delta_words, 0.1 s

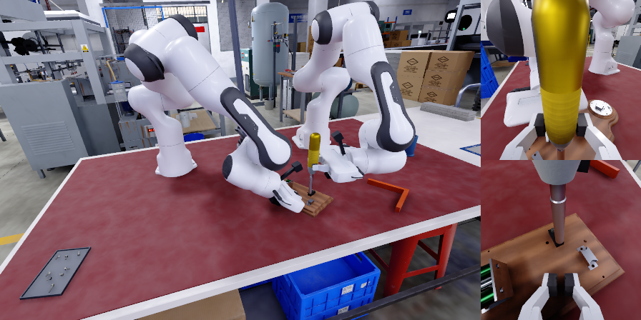R 164 488 694, 79 57 23, 28 0 -96, 8. L 221 377 712, -100 -1 -1, -1 0 100, 34. Camera 519, -2 44 90, 100 6 0

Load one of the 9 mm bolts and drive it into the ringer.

R left 3 up 2 near 1 tipaway 0 open 1 L up 7 close 34
